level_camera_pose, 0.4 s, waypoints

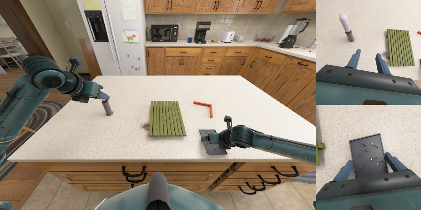R 294 501 324, 0 86 51, 100 0 0, 96. L -246 258 376, 11 76 64, 98 0 -17, 45. Base. Head 0 39. Camera 520, 0 63 78, 100 0 0
R573625331500586551600500500096 L439564344511576564598500483045 B500500500 E500500

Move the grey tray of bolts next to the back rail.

R573626331500586551600500500086 E499500
